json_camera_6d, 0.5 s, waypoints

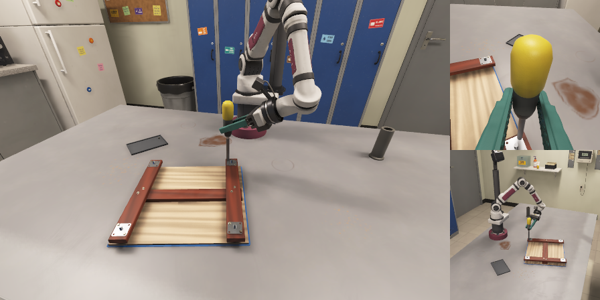R 5 -70 644, -78 21 59, 45 -47 76, 29. Camera 434, -2 -85 -52
{"arm": {"position": [0.005, -0.070, 0.644], "rotation": [-0.442, -0.854, -0.272, 0.448, -0.473, 0.759], "gripper": 0.029}}

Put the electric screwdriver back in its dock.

{"arm": {"position": [0.006, -0.068, 0.646], "rotation": [-0.453, -0.850, -0.269, 0.447, -0.477, 0.756], "gripper": 0.000}}
